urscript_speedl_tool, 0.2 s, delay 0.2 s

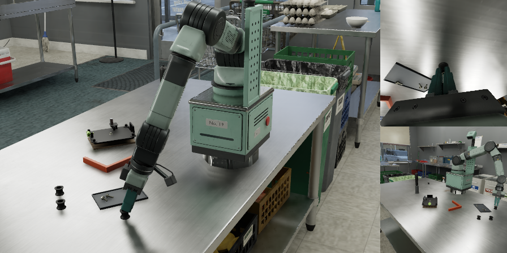R -184 675 1194, -35 93 6, -15 1 -99, 8. Camera 713, -1 35 94, 100 2 0

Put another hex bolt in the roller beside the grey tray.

speedl(in_tool([0.000, 0.000, 0.000, 0.00, 0.00, 0.00]), a=5)
rq_move(192)
